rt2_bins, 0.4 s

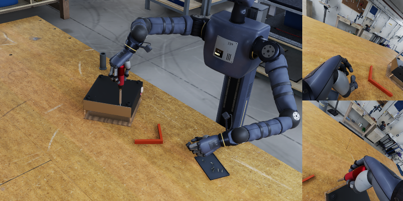R 699 -172 285, -3 1 -100, 97 -25 -3, 22, tips 15 26 124, 24 63 125, 6 63 125, -10 43 56, -22 42 51. L 616 180 86, 2 -87 -49, -100 -2 1, 2, tips 17 -34 106, 18 -60 108, 6 -43 74, -10 -40 66, -21 -39 60. Base. Camera 1741 876 1152, -64 -53 -55, -67 74 6

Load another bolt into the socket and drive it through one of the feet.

0 143 62 121 128 128 128 237 128 128 128 128 128 128 128 128 128 128 128 128 128 128 128 120 156 111 186 129 128 248 128 128 128 128 128 128 128 128 128 128 128 128 128 128 128 128 128 128
